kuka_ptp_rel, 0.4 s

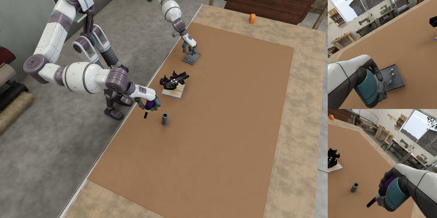R joints 68 73 -39 88 89 -65 -17, 719 -559 1093, 1 0 -100, 91 42 1, 25, tips 22 37 152, 33 82 154, 9 83 153. L joints 50 54 -55 109 29 -58 58, 660 255 789, -1 -8 -100, -100 -2 1, 0, tips 24 -45 131, 27 -71 134, 9 -54 89. Torso joints 511. Base. Camera 1094 -1167 2033, -25 54 -80, 91 42 0

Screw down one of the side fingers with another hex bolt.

R: GRIP(9.9)
L: PTP_REL {A1 -1.96, A2 -0.90, A3 0.74, A4 -2.31, A5 1.83, A6 5.55, A7 0.60}
L: SET_thumb({thumb_x 0.0, thumb_y 2.7, thumb_z 2.4})
L: SET_index({index_x 0.4, index_y -2.6, index_z 2.2})
L: SET_middle({middle_x 0.1, middle_y -0.4, middle_z 2.1})
